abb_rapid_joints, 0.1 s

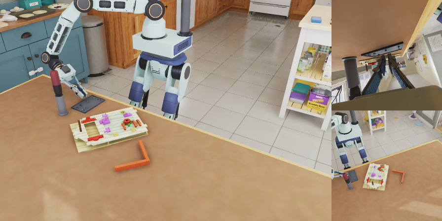R joints 42 76 -1 72 47 83 26, 484 -139 42, 10 88 -46, -99 11 0, 10. Torso joints 378. Base. Camera 1338 923 773, -71 -46 -54, -54 84 0
MoveAbsJ [41.8,75.6,-0.7,71.9,46.8,83.4,25.5], vmax, fine, tool0;
g_MoveTo 10.2;
Set_torso [378.0];
Set_base [0.0,0.0,0.0];

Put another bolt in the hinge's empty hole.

MoveAbsJ [41.7,76.0,-0.6,72.0,46.9,82.9,25.3], vmax, fine, tool0;
g_MoveTo 10.1;
Set_base [0.0,0.1,0.0];
